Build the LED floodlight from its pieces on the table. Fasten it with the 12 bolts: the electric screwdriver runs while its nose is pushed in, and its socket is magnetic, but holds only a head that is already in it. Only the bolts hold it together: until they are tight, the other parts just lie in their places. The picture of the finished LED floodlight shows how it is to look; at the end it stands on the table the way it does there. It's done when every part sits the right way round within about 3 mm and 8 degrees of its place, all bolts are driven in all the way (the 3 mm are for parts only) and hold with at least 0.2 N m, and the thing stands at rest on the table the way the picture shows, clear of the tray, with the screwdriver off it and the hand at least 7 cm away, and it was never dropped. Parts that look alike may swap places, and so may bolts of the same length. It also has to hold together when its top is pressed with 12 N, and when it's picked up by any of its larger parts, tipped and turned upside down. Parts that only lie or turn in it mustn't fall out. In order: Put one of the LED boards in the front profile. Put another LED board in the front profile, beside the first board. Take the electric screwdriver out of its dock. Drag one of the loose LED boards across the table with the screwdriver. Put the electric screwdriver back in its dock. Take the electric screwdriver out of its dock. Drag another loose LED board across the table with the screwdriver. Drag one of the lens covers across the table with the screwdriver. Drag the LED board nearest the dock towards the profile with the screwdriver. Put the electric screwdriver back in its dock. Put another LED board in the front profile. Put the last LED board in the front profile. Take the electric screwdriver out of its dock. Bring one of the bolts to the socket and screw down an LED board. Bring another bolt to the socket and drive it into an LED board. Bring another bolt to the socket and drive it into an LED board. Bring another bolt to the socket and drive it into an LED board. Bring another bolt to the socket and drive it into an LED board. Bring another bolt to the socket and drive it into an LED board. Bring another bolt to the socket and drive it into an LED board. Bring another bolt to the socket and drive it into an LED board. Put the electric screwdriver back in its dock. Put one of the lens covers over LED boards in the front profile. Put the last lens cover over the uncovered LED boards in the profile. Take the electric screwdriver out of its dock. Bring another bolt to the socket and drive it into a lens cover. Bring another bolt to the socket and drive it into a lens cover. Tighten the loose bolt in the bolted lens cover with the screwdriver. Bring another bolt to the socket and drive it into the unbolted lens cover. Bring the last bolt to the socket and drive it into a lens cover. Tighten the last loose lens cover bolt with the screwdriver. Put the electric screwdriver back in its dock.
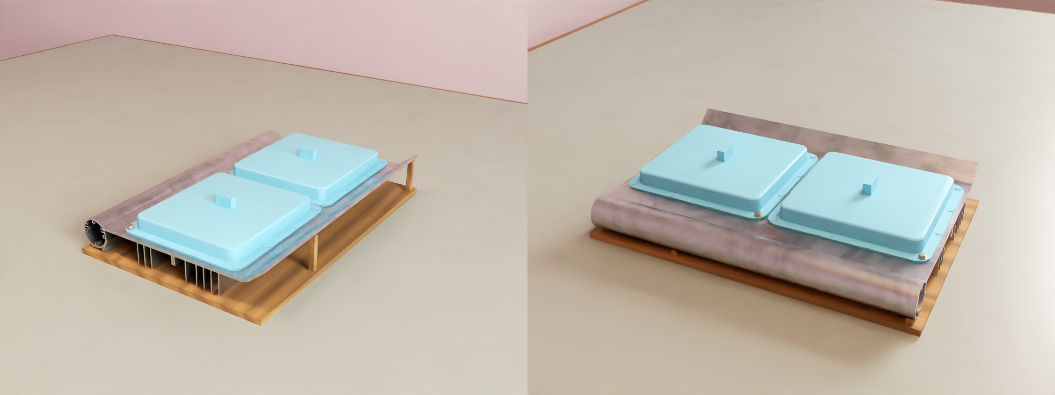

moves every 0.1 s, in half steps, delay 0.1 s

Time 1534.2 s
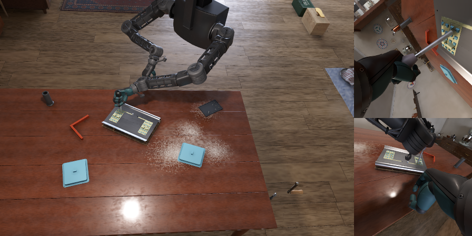C553 R484831564520596480429500429003t517534607i518560608m507543574r490540566e439796665 L436811495475506403596494474000t536437603i520465571m506466571r491469565e554766527

L500502500e496494502
L500502500
L499502498i502491486
hold
